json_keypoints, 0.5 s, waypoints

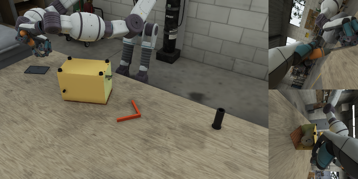R 792 -199 207, 65 46 -61, -45 88 17, 0, tips 25 50 133, 28 65 135, 8 56 78. L 924 -188 328, 54 -40 -74, 18 92 -36, 0, tips 85 -117 98, 31 -39 87, 7 -40 73. Base. Camera 1609 871 856, -71 -39 -58, -48 88 0
{"right": {"points": [714.2, -253.6, 280.0, 796.4, -207.7, 205.0, 787.4, -190.2, 208.5], "thumb": [24.7, 50.4, 132.9], "index": [28.2, 65.3, 134.7], "middle": [8.5, 56.1, 78.3]}, "left": {"points": [858.9, -140.0, 416.8, 925.7, -178.5, 324.3, 922.0, -196.8, 331.5], "thumb": [85.2, -117.2, 98.0], "index": [30.9, -39.3, 87.5], "middle": [7.1, -40.1, 73.1]}, "base": [0.0, 0.0, 0.000]}

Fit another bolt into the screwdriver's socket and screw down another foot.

{"right": {"points": [700.7, -228.3, 281.2, 793.7, -209.6, 207.0, 788.5, -190.3, 208.0], "thumb": [25.6, 57.9, 128.4], "index": [29.2, 59.3, 132.7], "middle": [8.5, 56.2, 78.7]}, "left": {"points": [857.9, -140.3, 417.4, 924.4, -178.7, 324.6, 920.9, -197.0, 331.8], "thumb": [83.7, -117.6, 98.8], "index": [31.5, -39.9, 80.8], "middle": [6.8, -45.7, 69.5]}, "base": [0.0, 0.1, 0.000]}
